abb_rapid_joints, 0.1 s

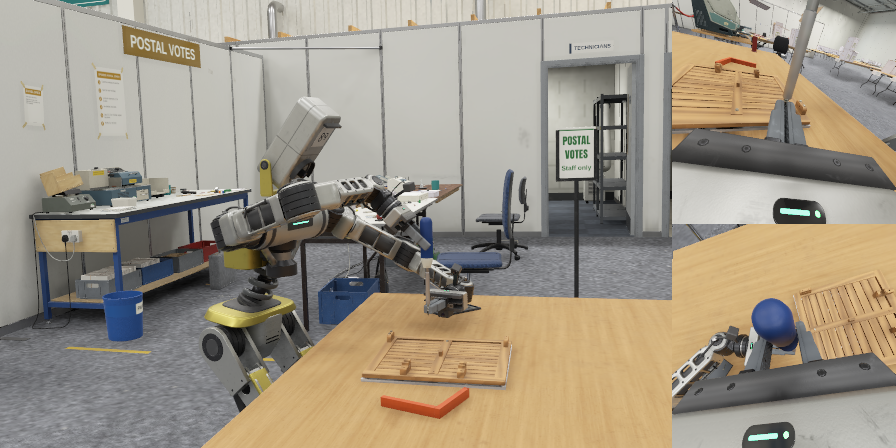R joints 108 15 -90 106 -117 80 -100, 488 44 256, 69 18 -70, 26 -97 0, 33. L joints 50 39 -67 74 -23 58 -102, 488 53 80, 0 -100 -3, -100 0 0, 2. Torso joints 311. Base. Camera 1326 -1593 529, -56 82 -12, 83 56 -4
T_ROB_R: MoveAbsJ [107.9,15.3,-89.6,105.7,-116.9,79.8,-100.3], vmax, fine, tool0;
T_ROB_R: g_MoveTo 32.9;
T_ROB_L: MoveAbsJ [49.9,38.8,-66.6,74.2,-23.1,58.1,-102.3], vmax, fine, tool0;
T_ROB_L: g_MoveTo 2.4;
Set_torso [310.9];
Set_base [0.0,0.0,0.0];

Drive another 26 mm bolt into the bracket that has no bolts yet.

T_ROB_R: MoveAbsJ [107.5,15.2,-89.9,106.1,-117.5,79.7,-99.7], vmax, fine, tool0;
T_ROB_R: g_MoveTo 23.5;
T_ROB_L: g_MoveTo 4.9;
Set_base [-0.1,0.0,0.0];
